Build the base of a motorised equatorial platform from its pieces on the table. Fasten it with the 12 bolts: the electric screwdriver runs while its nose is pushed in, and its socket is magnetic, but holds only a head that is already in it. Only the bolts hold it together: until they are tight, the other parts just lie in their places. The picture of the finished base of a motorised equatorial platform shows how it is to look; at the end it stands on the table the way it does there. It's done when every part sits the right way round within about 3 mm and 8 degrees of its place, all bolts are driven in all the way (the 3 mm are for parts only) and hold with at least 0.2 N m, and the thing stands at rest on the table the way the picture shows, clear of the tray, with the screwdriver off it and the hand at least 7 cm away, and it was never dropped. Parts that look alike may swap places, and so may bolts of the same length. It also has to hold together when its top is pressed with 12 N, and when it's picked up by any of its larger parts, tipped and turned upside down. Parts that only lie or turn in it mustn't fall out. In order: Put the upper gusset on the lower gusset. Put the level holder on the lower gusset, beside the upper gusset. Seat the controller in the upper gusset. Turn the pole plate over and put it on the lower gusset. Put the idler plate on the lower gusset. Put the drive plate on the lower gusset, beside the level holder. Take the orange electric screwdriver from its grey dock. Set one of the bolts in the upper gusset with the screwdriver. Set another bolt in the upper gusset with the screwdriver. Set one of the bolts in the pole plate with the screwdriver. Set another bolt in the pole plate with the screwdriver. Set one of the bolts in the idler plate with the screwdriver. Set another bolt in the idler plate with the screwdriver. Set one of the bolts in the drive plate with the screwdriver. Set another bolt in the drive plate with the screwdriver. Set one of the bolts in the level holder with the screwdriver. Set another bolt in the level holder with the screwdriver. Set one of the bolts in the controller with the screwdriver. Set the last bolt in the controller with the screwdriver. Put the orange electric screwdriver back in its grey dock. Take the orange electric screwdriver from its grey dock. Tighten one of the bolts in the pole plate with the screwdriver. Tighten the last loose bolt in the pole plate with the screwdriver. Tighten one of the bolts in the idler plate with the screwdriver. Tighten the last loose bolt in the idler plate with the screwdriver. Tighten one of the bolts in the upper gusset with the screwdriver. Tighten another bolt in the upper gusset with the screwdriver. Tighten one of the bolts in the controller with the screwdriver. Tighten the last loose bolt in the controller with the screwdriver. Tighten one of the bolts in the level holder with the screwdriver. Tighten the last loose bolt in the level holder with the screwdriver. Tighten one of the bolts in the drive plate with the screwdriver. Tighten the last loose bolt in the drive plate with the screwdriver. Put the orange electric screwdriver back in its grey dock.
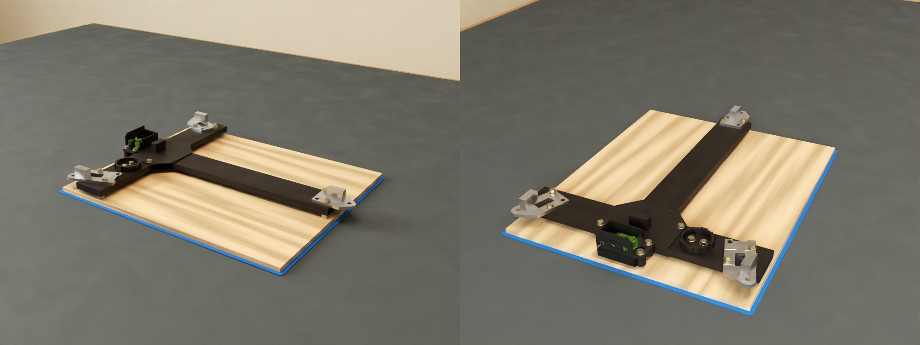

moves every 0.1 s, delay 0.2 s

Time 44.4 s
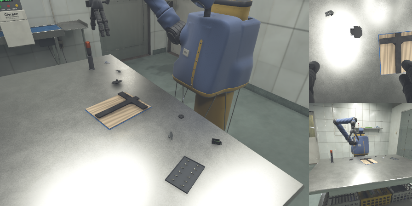C533 R421569554501600500556500417152t500408677i515590678m485590678e456485658

R502499500
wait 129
Re495498501
hold
Re494497502
hold
R501499499e493497503
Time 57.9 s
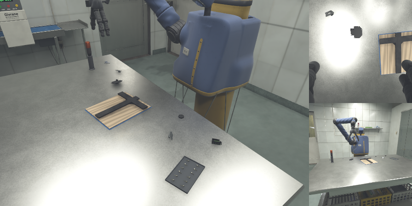C533 R421569554501600500556500417152t500408677i515590678m485590678e455484658

hold
Re492494503
Re492494503
R502498500e492493503
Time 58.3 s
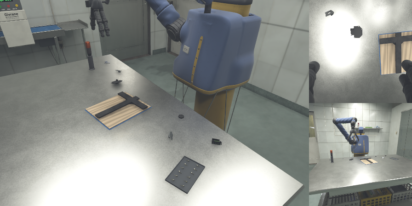C533 R421569553501600500556500417152t500408677i515590678m485590678e453482659

Re492495503
Re491494503
Re491493503
Re491493503
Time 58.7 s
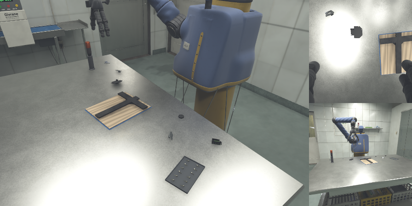C533 R421569554501600501556500417152t500408677i515590678m485590678e450478660

Re490492503
Re490492503
Re490491502
Re490491502
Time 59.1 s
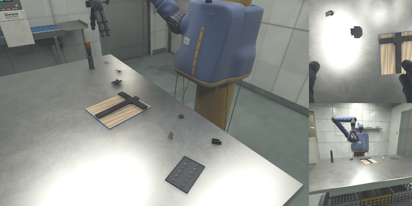C533 R421569554501600501556500417152t500408677i515590678m485590678e447474660

Re490491502
Re490491502
Re490490502
Re490490501
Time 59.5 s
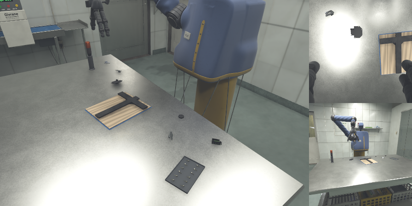C533 R421569554501600501556500417152t500408677i515590678m485590678e444469660

Re490490501
Re490489501
Re490489501
Re489490500
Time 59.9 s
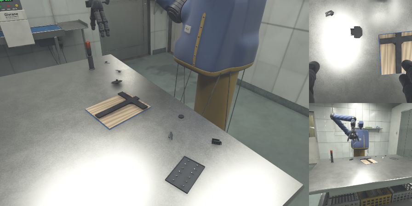C533 R421569554501600501556500417152t500408677i515590678m485590678e439462660

Re489489500
Re489489500
Re489489500
Re489488499
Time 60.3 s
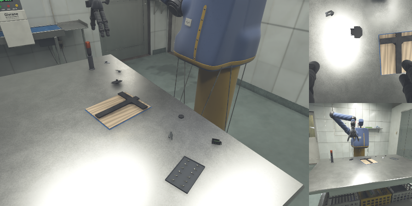C533 R421569554501600501556500417152t500408677i515590678m485590678e436458659

Re489489499
Re489489499
Re489489499
Re489489498
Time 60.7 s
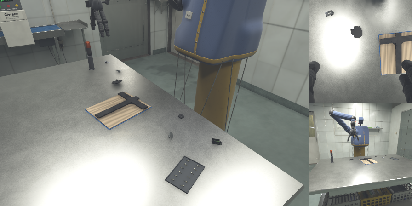C533 R421569554501600501556500417152t500408677i515590678m485590678e433452658

Re489489498
Re490490498
Re490490498
Re490491498
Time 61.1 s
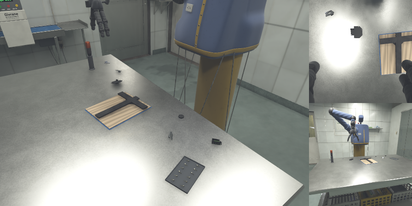C533 R421569554501600501556500417152t500408677i515590678m485590678e429447656

Re491491498
Re492492498
Re493493498
Re493494499
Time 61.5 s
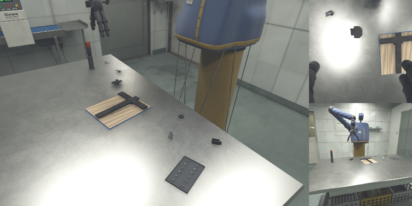C533 R421569554501600501556500417152t500408677i515590678m485590678e426441654

Re493494499
Re494494499
R502498500e495495498
Re495495499
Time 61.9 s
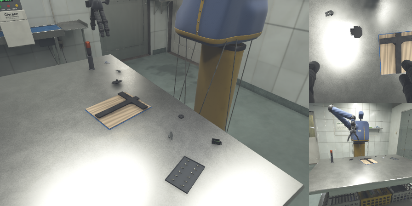C533 R421569554501600501556500417152t500408677i515590678m485590678e423437652

hold
Re495496499
hold
Re495496499
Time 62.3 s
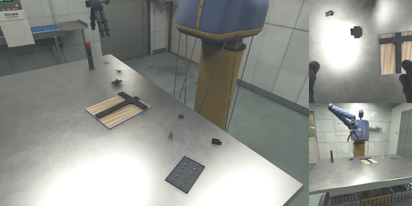C533 R421569554501600501556500417152t500408677i515590678m485590678e421434651

hold
Re496497500
R502498500
hold
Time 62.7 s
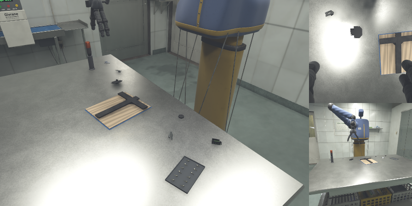C533 R421569554501600500556500417152t500408677i515590678m485590678e420432650

Re497500500
hold
hold
hold
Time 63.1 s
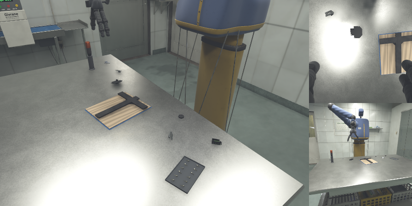C533 R421569554501600500556500417152t500408677i515590678m485590678e419431649

hold
hold
hold
hold
hold
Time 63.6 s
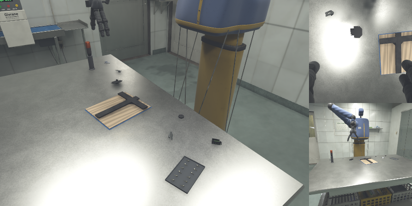C533 R421569554501600500556500417152t500408677i515590678m485590678e419430649

hold
R502499500
hold
Re496498498
R501499499
Re494495496
Re493494496
Re493492496
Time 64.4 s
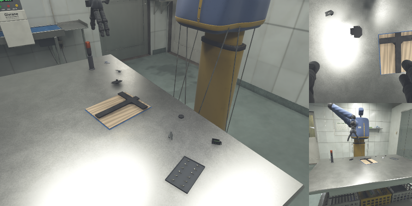C533 R421569553501600500556500417152t500408677i515590678m485590678e418429648

Re493494497
Re494495497
R502498500e495495498
hold
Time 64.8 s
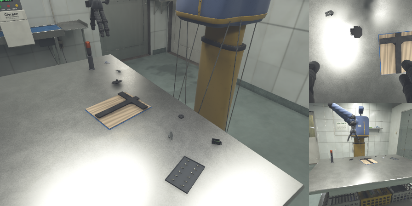C533 R420569553501600501556500417152t500408677i515590678m485590678e415425645

R502497500e496497500
hold
hold
hold
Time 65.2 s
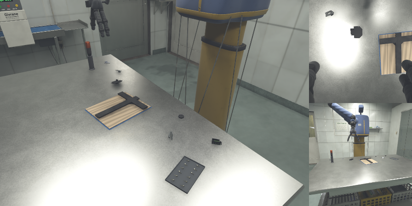C533 R420568554501600500556500417152t500408677i515590678m485590678e414423644

hold
hold
hold
hold
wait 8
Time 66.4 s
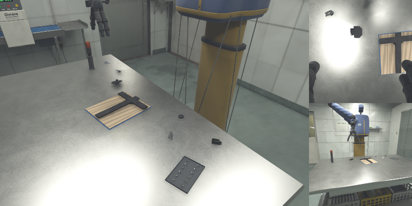C533 R421569554501600500556500417152t500408677i515590678m485590678e414422644

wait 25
R502499500t500502500i500498500m500498500
R503502501500499500500t500511500i500489500m500489500
R503507502500498500500t500512500i500488500m500488500e495514505
R505515504500495500500t500510499i500489499m500489499e490530511
R506524507500493500500t500508499i500490499m500490499e489543515
R507533510500491501500t500507500i500489500m500489500
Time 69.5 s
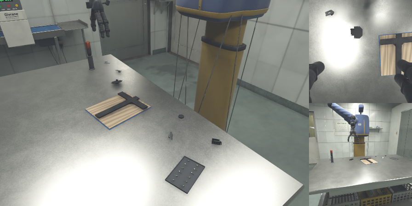C533 R422572554501600500559500419135t500420677i515577678m485577678e412428646

R509539511500489501500t500506500i500488500m500488500
R511542511500487501500t500506500i500488500m500488500
R511545511500487500500t500507500i500488500m500488500
R510545513499487500500t500508500i500488500m500488500e495530502
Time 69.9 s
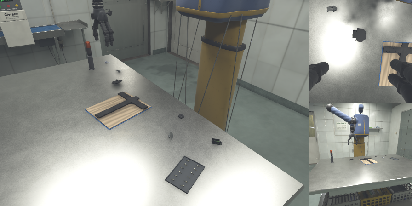C533 R424587559501600501570500428115t500428677i515565678m485565678e409440647

R509545514499487501500t500509500i500495500m500495500
R510545514499487501500t500509500i500495500m500495500
R511546515499487500500t500509500i500496500m500496500e497530501
R510544514499488500500t500509500
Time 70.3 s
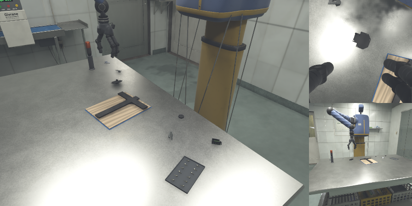C533 R428611565500600501584500446093t500439677i515554678m485554678e406456646

R510543512500488501500t500502500i500496500m500496500
R510541510500489501500t500510499i500490499m500490499e500538506
R507537508499492500500t500517498i500485498m500485498e503544518
R505531507499494500500t500502500i500502500m500502500e505542522
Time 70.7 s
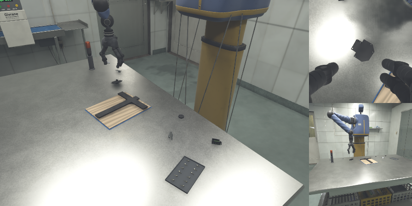C533 R432628570500600501592500461082t500445677i515550678m485550678e405465644

R503523505i500508501m500508501e506535518
R502517501500498501500e505526512
R503515500
R502509499e503516509
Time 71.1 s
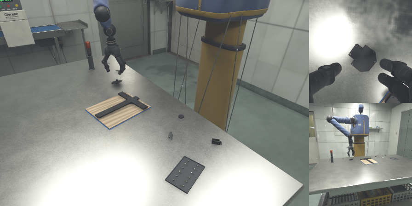C533 R433642573500600501595500469077t500449677i515549678m485549678e407485650

R501504499t500499500e504514513
hold
hold
hold
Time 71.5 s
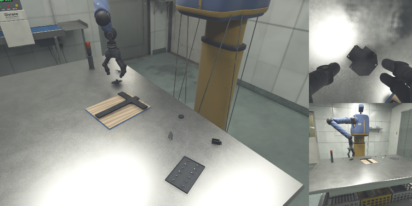C533 R433645572500600501595500469079t500448677i515550678m485550678e408490653

hold
hold
R501499500
hold
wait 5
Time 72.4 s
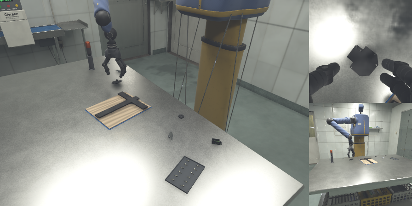C533 R433645573500600501595500469080t500448677i515550678m485550678e408490653

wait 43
R502499499500502500500t500506497i500494497m500494497
R503502498501505501500t500511490i500488488m500488488e503512505
R504506497502511503500t500512486i500488486m500488486e504521502
R505512496504519505500t500511488i500494493m500494493
R507516494505525506500t500508498i500498501m500498501
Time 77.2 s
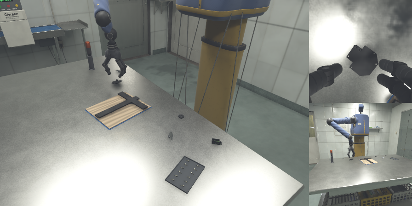C533 R433646572499600502593501463061t500457671i515541671m485541671e408492653

R508517493505527507500t500509500i500494501m500494501
R508515493504525508500t500512499i500488498m500488498
R507510496503519506500t500510497
R505506498502511504500i500493497m500493497
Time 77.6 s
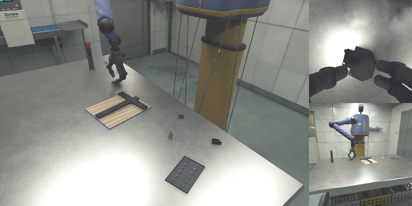C533 R436654570493599510573512432043t500468664i515534668m485534668e409502644

R502501499501505502500t500502498i500497497m500497497
R502499500t500487501i500504495m500504495
Rt500487499i500509496m500509496
hold
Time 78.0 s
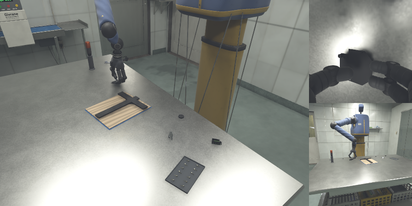C533 R437656569490599514561517422027t500476660i515525663m485525663e409507637

hold
Rt500499499
Rt500500499
hold
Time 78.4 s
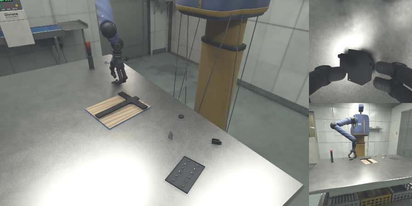C533 R437656569490598514561517423048t500464660i515534660m485534660e409507637

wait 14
R501500499
R502502499
R502503500e500501497
R501504500
R501504499
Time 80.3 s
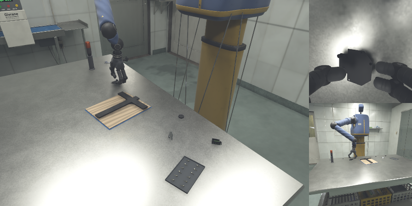C533 R437657569490599514561517423048t500464659i515534660m485534660e409508636

R501504500
R501504500
R501505500
R501504500
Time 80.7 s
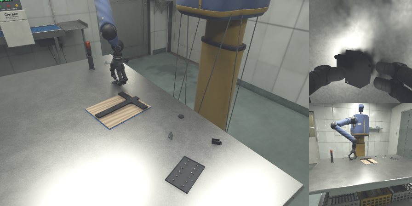C533 R437659569490598514561517423048t500464659i515534660m485534660e409509636

R501503500
R501502500
R501502500
R501502500
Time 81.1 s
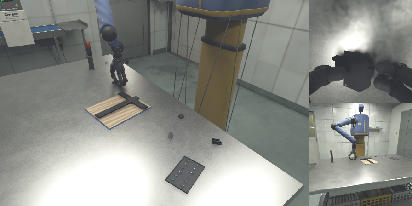C533 R437662569490598514561517423048t500464659i515534660m485534660e410510635

R501502500
R501498500
hold
R501499500
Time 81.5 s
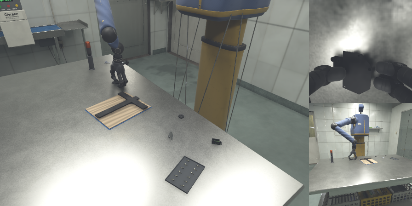C533 R437663569490599514561517423048t500464659i515534660m485534660e410511635

hold
hold
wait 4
R499498503
R496497506
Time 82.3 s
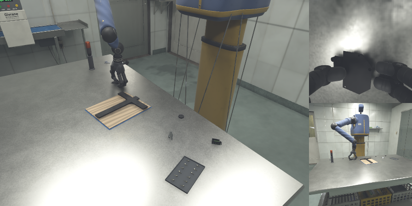C533 R437663569490599514561517423048t500464659i515534660m485534660e410511635

R495497507
R496498506t500501500i500499500m500499500
R497497504
R499496502t500504499i500497499m500497499
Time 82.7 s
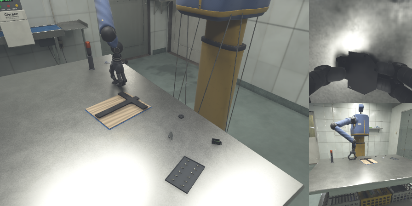C533 R435662571490599514561517422048t500464659i515534660m485534660e410510638

R501493500t500506498i500495499m500495499
R502491499t500506498
R501489500t500506498i500494499m500494499
R501488501t500505499i500495499m500495499
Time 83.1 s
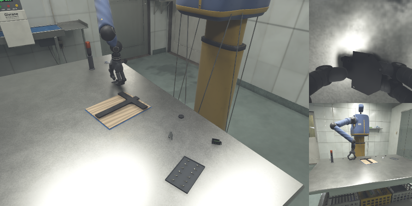C533 R434660572490599514561517423040t500468658i515531659m485531659e410509640

R500488503i500496499
R498489504t500503500i500496500m500496500
R497490505t500503500i500497500m500497500
R496491506t500503500i500497500m500496500
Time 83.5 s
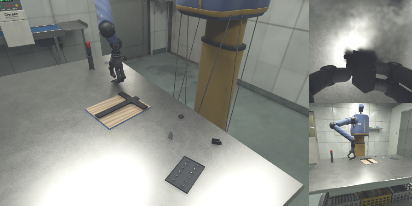C533 R434656573489599514561517423029t500474656i515526658m485526658e409506643

R495492506t500503500i500497500e499492508
R495492506t500504499i500496499m500496499
R495493506i500497500m500497500
R496494507t500504499i500496499m500496499
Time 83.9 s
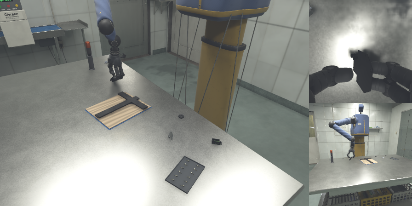C533 R432653575490599514561517423023t500477657i515523658m485522658e409503645

R498496505t500503500i500496500m500496500
R500497502t500503500i500496500
Rt500503500i500497500m500497500
Rt500504500i500497500m500496500
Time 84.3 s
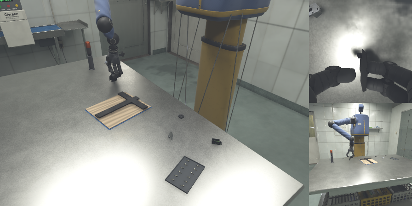C533 R429651578490599514561517423015t500481656i515518658m485518658e409501649

R501499499t500504499i500497499
Ri500496499m500496499
Rt500503499m500497499
Rt500503500i500497500m500497500
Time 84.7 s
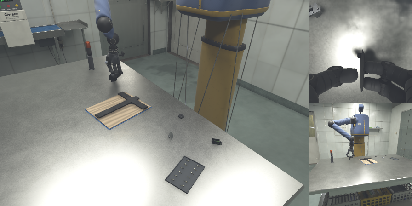C533 R429651578490599514561517423007t500485656i515515658m485514658e409501648

Ri500497500m500497500
Rt500503500i500497500m500497500
Rt500503500i500497500m500497500
Ri500497500m500497500
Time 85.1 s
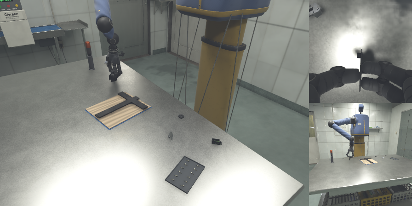C533 R429651578490599514561517423000t500489655i515510657m485510658e409501648

Rt500503499m500497499
Rt500504499i500496499m500496499
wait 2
Ri500496499
R501498500
R501497500t500504498m500496498
R501496500497500498500
R501495500494500495500t500505498i500496498m500495498
